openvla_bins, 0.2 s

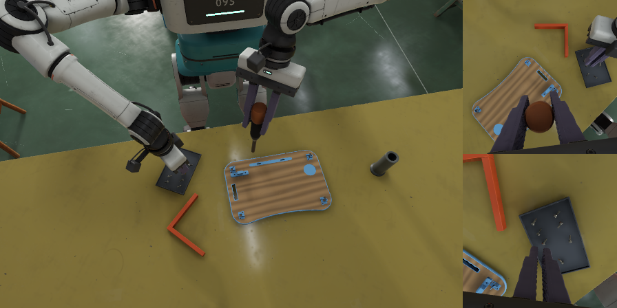R -147 41 881, 16 38 91, -65 -65 39, 8. L 57 -69 690, -15 69 71, -90 -39 19, 35. Base. Camera 871, 0 -44 -90

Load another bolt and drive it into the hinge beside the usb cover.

109 131 131 129 134 169 18 128 128 128 128 128 128 49 128 128 128
